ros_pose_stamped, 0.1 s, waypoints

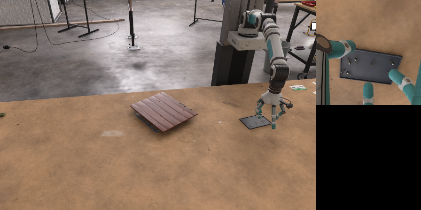R 774 -180 82, 0 0 -100, -54 -84 -1, 70, tips 0 -43 146, 113 -37 129, 25 35 145, -25 35 145, -113 -37 129. Base. Camera 1743 -894 864, -82 11 -56, 14 99 0
pose: {position: {x: 0.7743, y: -0.1798, z: 0.0825}, orientation: {x: -0.959, y: 0.282, z: -0.001, w: 0.003}}
gripper: {position: 0.0701}
thumb: {thumb_x: 0.0000, thumb_y: -0.0431, thumb_z: 0.1456}
index: {index_x: 0.1129, index_y: -0.0365, index_z: 0.1291}
middle: {middle_x: 0.0251, middle_y: 0.0350, middle_z: 0.1454}
ring: {ring_x: -0.0254, ring_y: 0.0347, ring_z: 0.1453}
little: {little_x: -0.1127, little_y: -0.0366, little_z: 0.1293}
base: {forward: 0.0000, left: 0.0000, turn_left: 0.000}

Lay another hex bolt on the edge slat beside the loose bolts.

pose: {position: {x: 0.7728, y: -0.1810, z: 0.0823}, orientation: {x: -0.970, y: 0.243, z: -0.003, w: 0.003}}
gripper: {position: 0.0597}
thumb: {thumb_x: 0.0000, thumb_y: -0.0374, thumb_z: 0.1389}
index: {index_x: 0.1132, index_y: -0.0365, index_z: 0.1289}
middle: {middle_x: 0.0220, middle_y: 0.0303, middle_z: 0.1388}
ring: {ring_x: -0.0217, ring_y: 0.0300, ring_z: 0.1386}
little: {little_x: -0.1129, little_y: -0.0368, little_z: 0.1292}
base: {forward: 0.0004, left: 0.0006, turn_left: 0.000}
